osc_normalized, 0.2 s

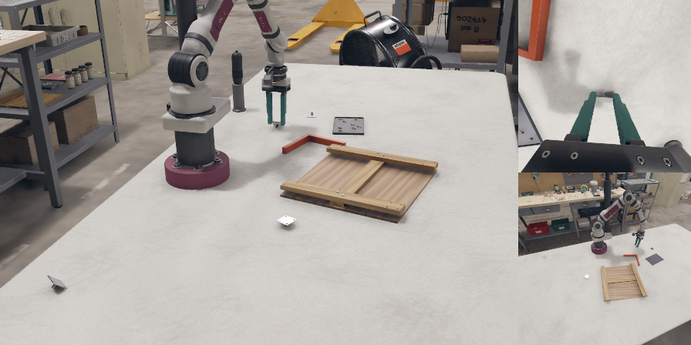R 102 389 789, -1 -2 -100, -100 9 1, 31. Camera 624 -1317 1419, -30 86 -41, 95 31 -4

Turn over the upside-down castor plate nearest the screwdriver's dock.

[-0.005, 0.005, 0.033, -0.115, 0.021, -0.164, 1.00]
